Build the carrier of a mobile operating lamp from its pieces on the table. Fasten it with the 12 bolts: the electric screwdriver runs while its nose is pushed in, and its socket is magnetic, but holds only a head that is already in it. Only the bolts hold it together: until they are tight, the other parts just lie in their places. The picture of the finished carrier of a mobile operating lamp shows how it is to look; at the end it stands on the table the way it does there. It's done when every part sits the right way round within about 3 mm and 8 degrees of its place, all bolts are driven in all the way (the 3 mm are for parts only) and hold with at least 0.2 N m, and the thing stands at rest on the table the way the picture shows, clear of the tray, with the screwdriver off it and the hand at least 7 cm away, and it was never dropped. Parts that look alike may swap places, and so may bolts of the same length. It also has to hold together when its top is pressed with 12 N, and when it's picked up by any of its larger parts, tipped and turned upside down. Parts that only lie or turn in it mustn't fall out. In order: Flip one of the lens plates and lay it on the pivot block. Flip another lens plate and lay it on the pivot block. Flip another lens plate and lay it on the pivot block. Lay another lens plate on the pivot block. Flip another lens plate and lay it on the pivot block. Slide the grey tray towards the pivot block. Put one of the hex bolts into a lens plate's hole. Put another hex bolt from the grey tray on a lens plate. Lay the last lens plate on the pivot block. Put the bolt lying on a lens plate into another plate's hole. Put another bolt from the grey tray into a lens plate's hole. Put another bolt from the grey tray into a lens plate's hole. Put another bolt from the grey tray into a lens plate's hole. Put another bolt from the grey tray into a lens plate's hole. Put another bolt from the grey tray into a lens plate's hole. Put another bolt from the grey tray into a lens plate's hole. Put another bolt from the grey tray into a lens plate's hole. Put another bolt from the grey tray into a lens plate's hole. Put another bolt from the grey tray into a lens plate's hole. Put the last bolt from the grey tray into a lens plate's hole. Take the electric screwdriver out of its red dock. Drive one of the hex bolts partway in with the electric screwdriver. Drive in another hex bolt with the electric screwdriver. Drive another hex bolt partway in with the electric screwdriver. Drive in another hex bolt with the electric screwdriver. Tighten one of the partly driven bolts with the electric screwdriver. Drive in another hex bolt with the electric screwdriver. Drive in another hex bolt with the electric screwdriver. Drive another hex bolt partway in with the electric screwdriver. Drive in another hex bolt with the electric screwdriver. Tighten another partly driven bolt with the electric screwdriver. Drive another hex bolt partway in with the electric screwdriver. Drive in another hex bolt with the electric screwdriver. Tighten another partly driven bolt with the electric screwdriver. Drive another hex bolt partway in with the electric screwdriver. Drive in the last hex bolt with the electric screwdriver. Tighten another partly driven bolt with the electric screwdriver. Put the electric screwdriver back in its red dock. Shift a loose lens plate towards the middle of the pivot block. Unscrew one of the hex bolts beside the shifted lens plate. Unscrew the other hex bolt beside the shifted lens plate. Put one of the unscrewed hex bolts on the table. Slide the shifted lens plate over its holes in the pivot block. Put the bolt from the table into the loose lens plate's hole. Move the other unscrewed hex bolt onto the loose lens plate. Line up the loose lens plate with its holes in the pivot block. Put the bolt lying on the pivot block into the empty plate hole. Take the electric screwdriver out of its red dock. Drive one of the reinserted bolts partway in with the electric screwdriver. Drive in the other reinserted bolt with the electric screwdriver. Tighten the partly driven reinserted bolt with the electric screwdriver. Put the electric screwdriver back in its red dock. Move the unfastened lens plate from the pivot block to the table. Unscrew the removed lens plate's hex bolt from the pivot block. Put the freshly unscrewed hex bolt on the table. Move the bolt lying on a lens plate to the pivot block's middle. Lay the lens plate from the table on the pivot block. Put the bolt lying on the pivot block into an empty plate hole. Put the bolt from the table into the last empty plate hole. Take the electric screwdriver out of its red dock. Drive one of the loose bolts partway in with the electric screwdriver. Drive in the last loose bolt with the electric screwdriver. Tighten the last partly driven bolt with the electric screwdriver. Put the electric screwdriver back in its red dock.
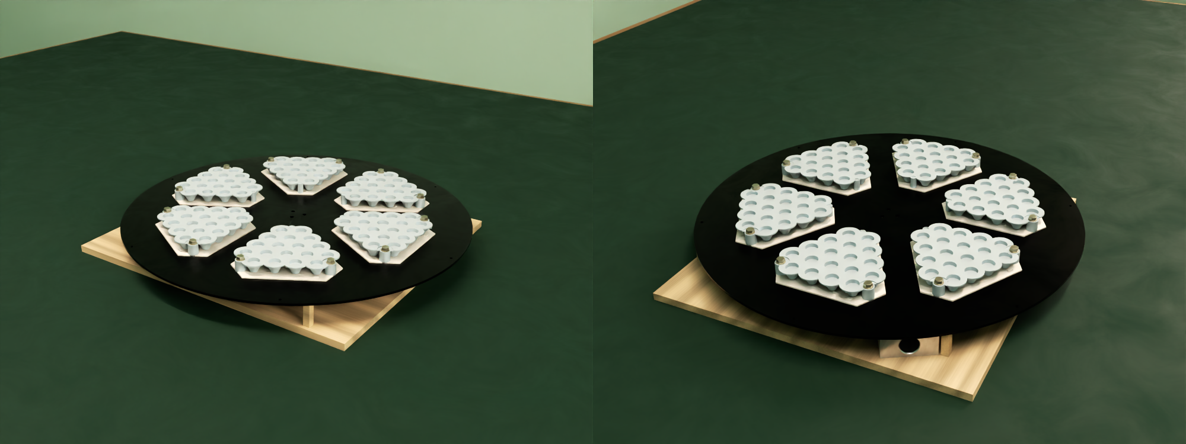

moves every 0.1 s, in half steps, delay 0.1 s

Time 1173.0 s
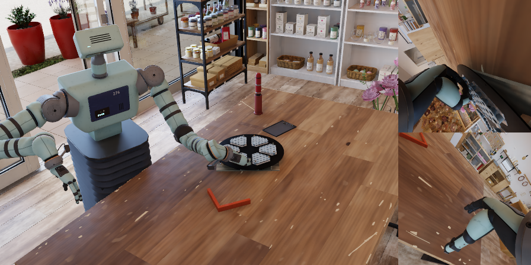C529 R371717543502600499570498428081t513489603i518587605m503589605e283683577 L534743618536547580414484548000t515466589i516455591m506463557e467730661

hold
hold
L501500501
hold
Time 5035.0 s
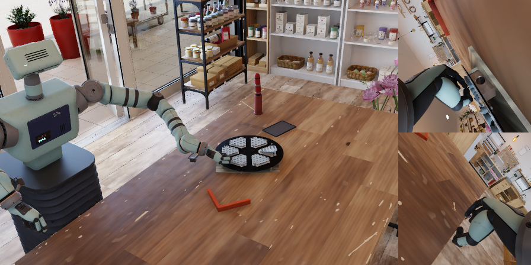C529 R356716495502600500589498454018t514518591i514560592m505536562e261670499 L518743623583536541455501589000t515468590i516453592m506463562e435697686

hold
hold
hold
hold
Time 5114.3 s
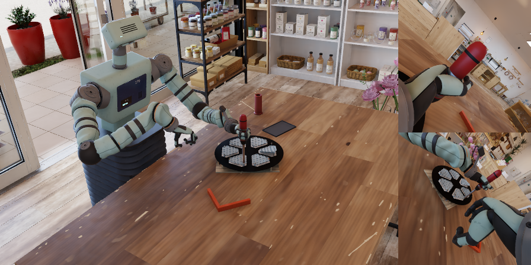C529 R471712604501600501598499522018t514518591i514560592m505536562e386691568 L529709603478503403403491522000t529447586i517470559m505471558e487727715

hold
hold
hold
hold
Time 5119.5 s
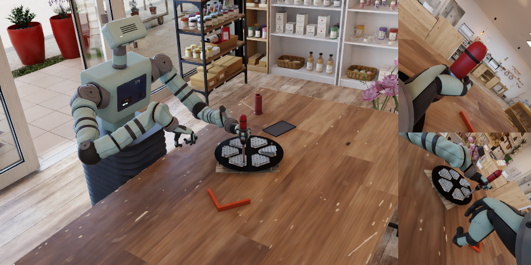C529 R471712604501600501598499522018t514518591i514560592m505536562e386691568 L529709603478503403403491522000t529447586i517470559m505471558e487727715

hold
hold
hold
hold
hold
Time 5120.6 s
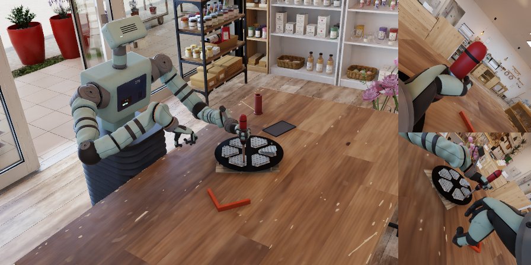C529 R471712604501600501598499522018t514518591i514560592m505536562e386691568 L529709603478503403403491522000t529447586i517470559m505471558e487727715

hold
hold
L500496503
L500498503
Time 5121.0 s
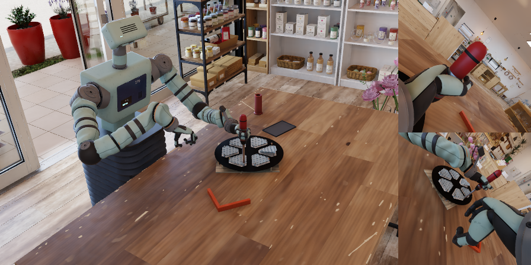C529 R471712604501600501598499522018t514518591i514560592m505536562e386691568 L529709603478503403403491522000t529447586i517470559m505471558e487727715

L497502503m499490490
L497504503500500500500
L499506501497500500500
L500506500
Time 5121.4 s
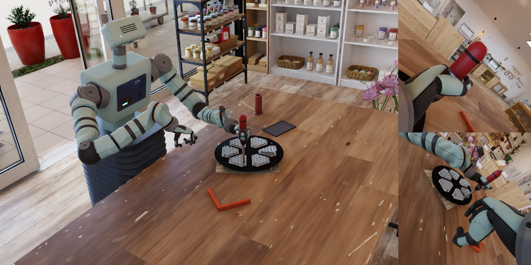C529 R471712604501600501598499522018t514518591i514560592m505536562e386691568 L529710603478503403403492522000t529447586i517470559m504470558e487727715

L499506501
L499504501m500490489
hold
Lm501490489
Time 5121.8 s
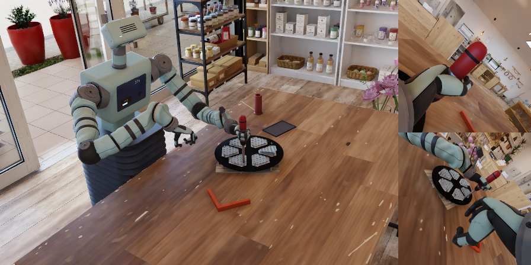C529 R471712604501600501598499522018t514518591i514560592m505536562e386691568 L529710603478503403403492522000t529447586i517470559m504471558e486727715

L501502501
hold
hold
hold
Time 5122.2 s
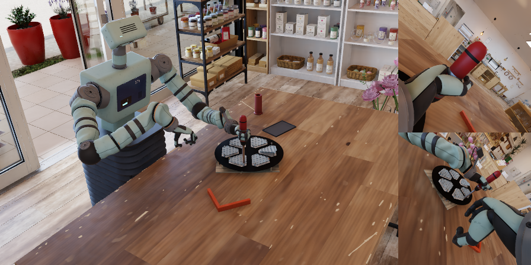C529 R471712604501600501598499522018t514518591i514560592m505536562e386691568 L529710603478503403403492522000t530447586i517470559m505471558e487727715

hold
hold
hold
L499504501
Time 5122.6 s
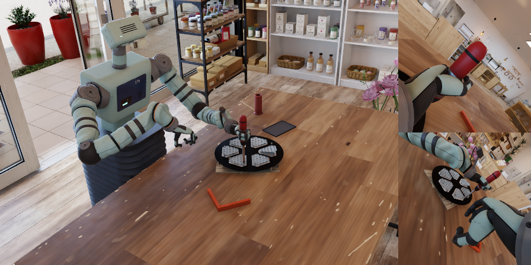C529 R471712604501600501598499522018t514518591i514560592m505536562e386691568 L529710603478503403403492522000t530447586i517470559m505471558e487727715

hold
Lm500490490
Li501490487
L500502503
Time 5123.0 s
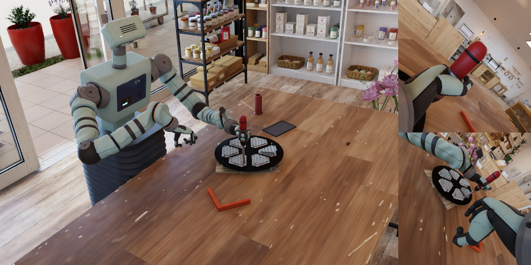C529 R471712604501600501598499522018t514518591i514560592m505536562e386691568 L529710603478503403403492522000t530447586i517470559m505471558e487727715

hold
hold
hold
L500504503
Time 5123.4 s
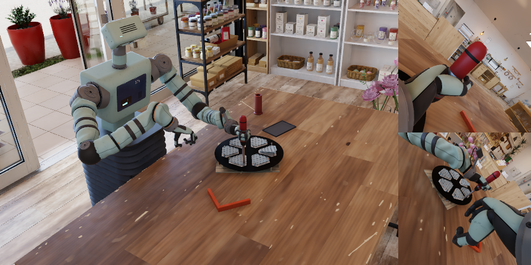C529 R471712604501600501598499522018t514518591i514560592m505536562e386691568 L529710603478503403403492522000t529447586i516470559m505471558e487727715

hold
hold
hold
hold
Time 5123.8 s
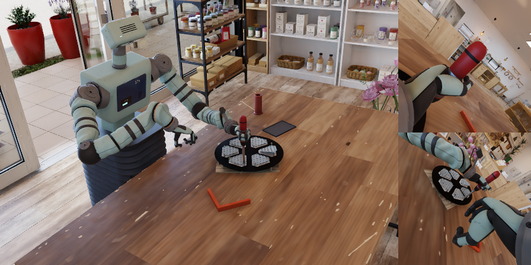C529 R471712604501600501598499522018t514518591i514560592m505536562e386691568 L529711603478503403403492522000t529447586i516470559m505471558e486727715

hold
hold
L499502504
hold
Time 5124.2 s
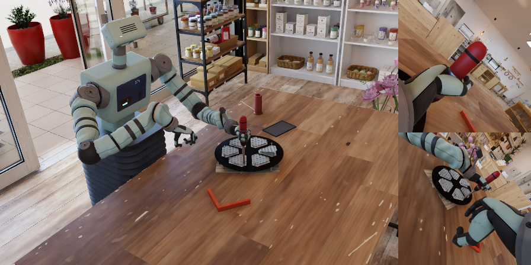C529 R471712604501600501598499522018t514518591i514560592m505536562e386691568 L529711603478503403403492522000t529447586i516470559m505470558e486727715

L499502501m499490489
hold
hold
L500496500500500500500
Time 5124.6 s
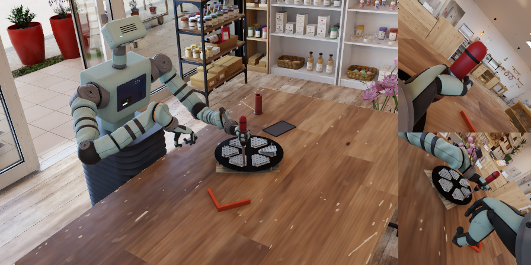C529 R471712604501600501598499522018t514518591i514560592m505536562e386691568 L529711603478503403403492522000t529447586i516470559m504471558e486727715

L500492503
L500490503500500500500i502490487
L499486501
L497482503m501490490
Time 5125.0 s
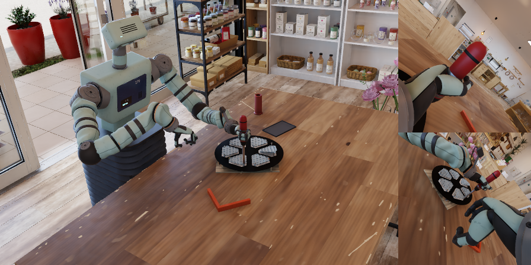C529 R471712604501600501598499522018t514518591i514560592m505536562e386691568 L530710603478503402403491521000t529447586i517470559m504471558e486727715

L496482504
L497484503
L499486501
hold
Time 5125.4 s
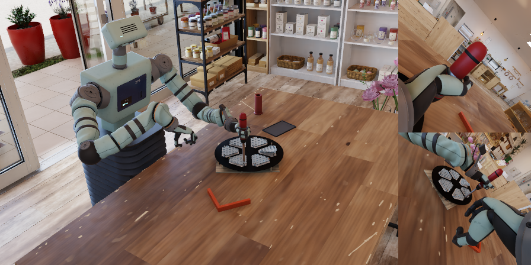C529 R471712604501600501598499522018t514518591i514560592m505536562e386691568 L529707603478503402403491521000t529447586i517470559m505470558e487726715

Lm500490489
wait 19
Lm501490489
hold
hold
hold
hold
Lm500490489
hold
hold
hold
hold
hold
hold
hold
hold
Lm500490489
hold
hold
hold
hold
Li501490487
hold
hold
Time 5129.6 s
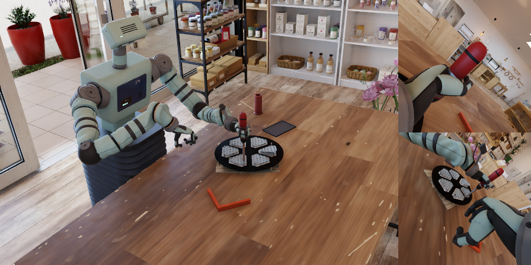C529 R471712604501600501598499522018t514518591i514560592m505536562e386691568 L529707603478503402403492522000t529447586i516470559m505471558e487726715

hold
hold
hold
hold
hold
hold
Li502490487
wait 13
L497492503
L496490504500502500500
L486488511500506500500
L472484519501510499500
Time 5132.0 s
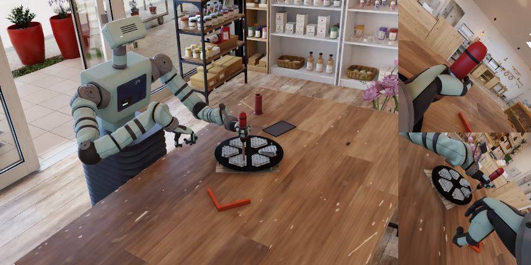C529 R471712604501600501598499522018t514518591i514560592m505536562e386691568 L529706604477503403403491523000t529447586i516470559m505471558e488726716

L456486532501514499500
L447490540500516500500
L446494539500516500500
L452498533500516500500e516492545
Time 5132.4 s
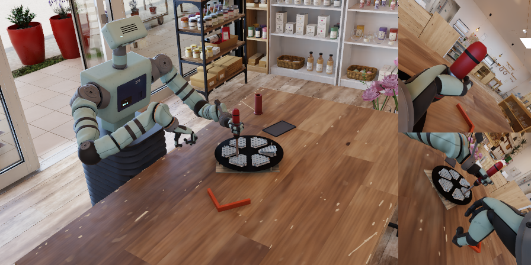C529 R471712604501600501598499522018t514518591i514560592m505536562e386691568 L519704610468503405406492532000t529447586i516470559m505471558e489728726

L469500522500512500500
L486500511
L494500506
L496498501501502499500
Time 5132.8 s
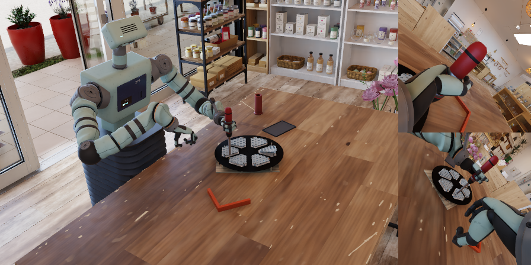C529 R471712604501600501598499522018t514518591i514560592m505536562e386691568 L513705614462503408408491538000t529447586i516470559m505471558e490727730

hold
hold
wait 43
L497496503
L496500501
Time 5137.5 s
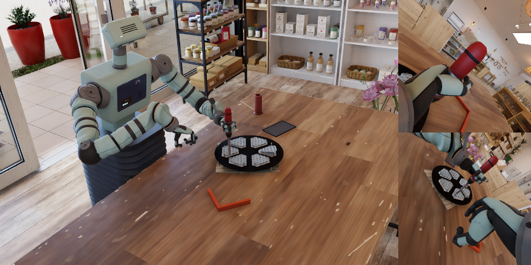C529 R471712604501600501598499522018t514518591i514560592m505536562e386691568 L513705614461503408408492538000t529447586i516470559m505471558e490727731

L494504500
L494504500
L497504500
L497506500
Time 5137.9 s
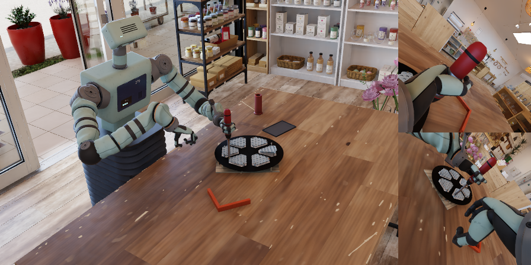C529 R471712604501600501598499522018t514518591i514560592m505536562e386691568 L512707614461503408408492538000t529447586i516470559m505471558e489728730

hold
L499500501
L500500503m500490490
L500500503
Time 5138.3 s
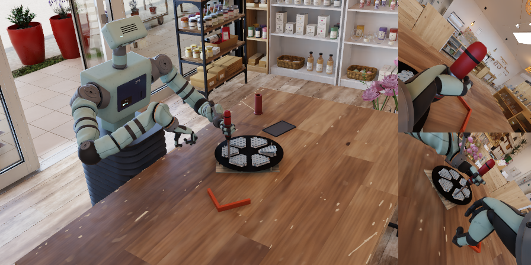C529 R471712604501600501598499522018t514518591i514560592m505536562e386691568 L512708614461503408408492538000t529447586i517470559m505471558e489728730

L499496501
hold
hold
hold
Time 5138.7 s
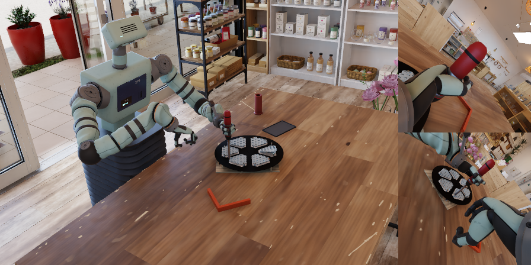C529 R471712604501600501598499522018t514518591i514560592m505536562e386691568 L512708614461504408408492538000t529447586i517470559m504470558e489728730

hold
hold
hold
hold
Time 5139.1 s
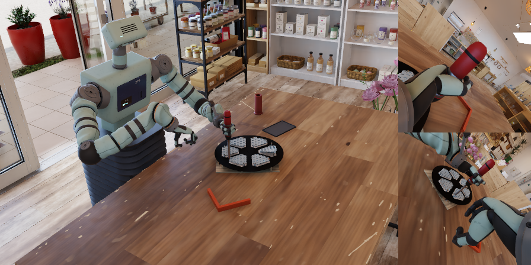C529 R471712604501600501598499522018t514518591i514560592m505536562e386691568 L512708614461504408408492538000t529447586i517470559m504470558e489728730

hold
hold
hold
Lm501490489
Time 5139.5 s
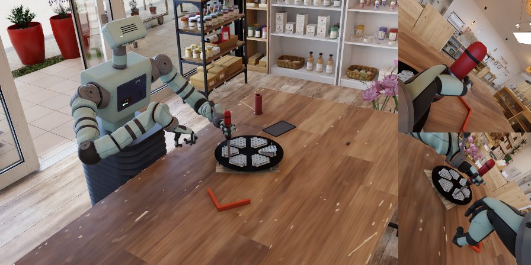C529 R471712604501600501598499522018t514518591i514560592m505536562e386691568 L512708614461504408408492538000t529447586i517470559m504470558e489728730

hold
hold
hold
hold
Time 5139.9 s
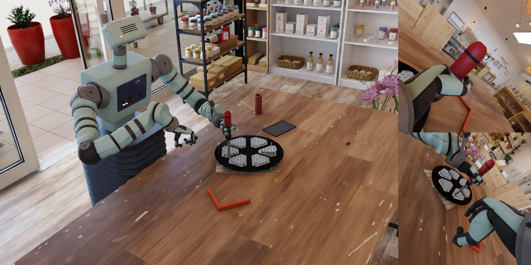C529 R471712604501600501598499522018t514518591i514560592m505536562e386691568 L512708614461504408408492538000t529447586i517470559m505471558e489728730

hold
hold
hold
hold
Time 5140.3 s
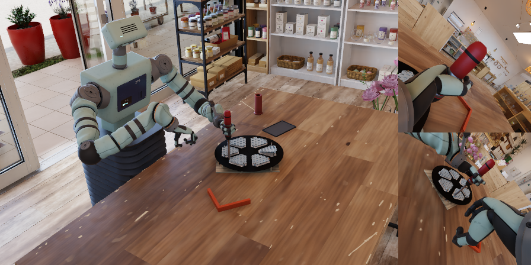C529 R471712604501600501598499522018t514518591i514560592m505536562e386691568 L512708614461504408408492538000t529447586i517470559m505471558e489728730

Lm500490489
hold
hold
hold
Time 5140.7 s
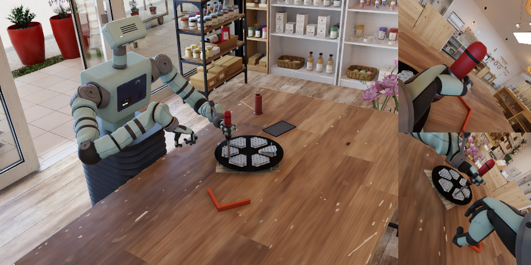C529 R471712604501600501598499522018t514518591i514560592m505536562e386691568 L512708614461504408408492538000t529447586i517470559m505471558e489728730

hold
hold
hold
Lm500490490
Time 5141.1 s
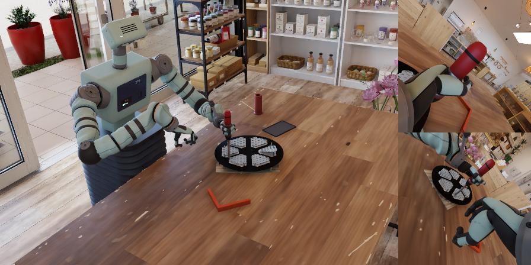C529 R471712604501600501598499522018t514518591i514560592m505536562e386691568 L512708614461504408408492538000t529447586i517470559m505471558e489728730

hold
hold
hold
hold
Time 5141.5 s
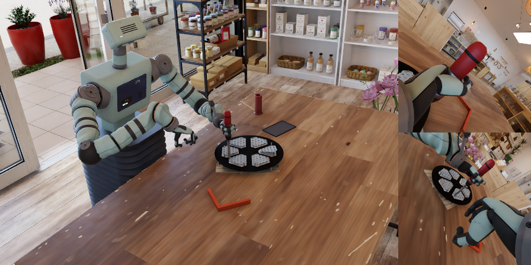C529 R471712604501600501598499522018t514518591i514560592m505536562e386691568 L512708614461504408408492538000t529447586i517470559m505470558e489728730

hold
hold
hold
hold
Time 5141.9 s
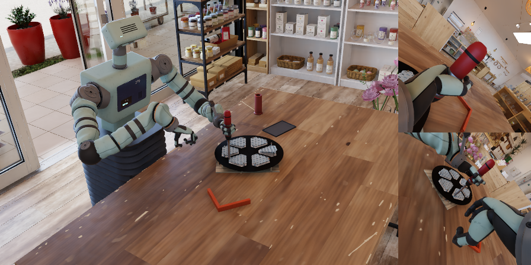C529 R471712604501600501598499522018t514518591i514560592m505536562e386691568 L512708614461504408408492538000t529447586i517470559m505470558e489728730

hold
hold
hold
hold
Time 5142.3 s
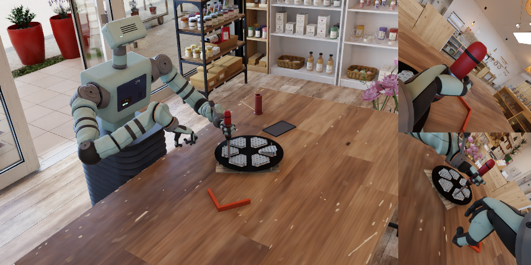C529 R471712604501600501598499522018t514518591i514560592m505536562e386691568 L512708614461504408408492538000t529447586i517470559m505470558e489728730

hold
hold
hold
hold
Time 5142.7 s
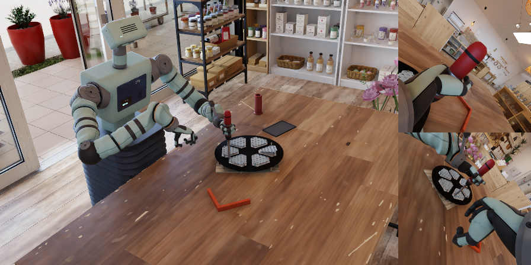C529 R471712604501600501598499522018t514518591i514560592m505536562e386691568 L512708614461504408408492538000t529447586i517470559m505470558e489728730

hold
hold
hold
hold
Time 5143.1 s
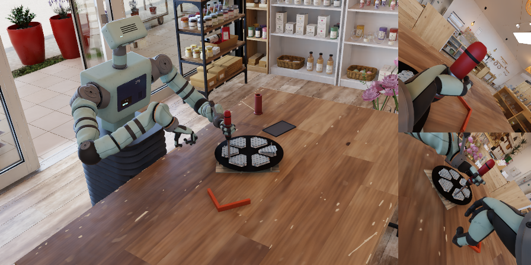C529 R471712604501600501598499522018t514518591i514560592m505536562e386691568 L512708614461504408408492538000t529447586i517470559m505470558e489728730

hold
hold
hold
hold
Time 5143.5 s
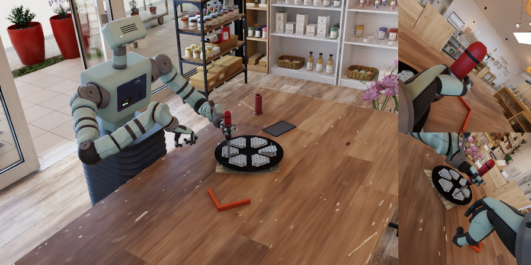C529 R471712604501600501598499522018t514518591i514560592m505536562e386691568 L512708614461504408408492538000t529447586i517470559m505470558e489728730

hold
hold
hold
hold
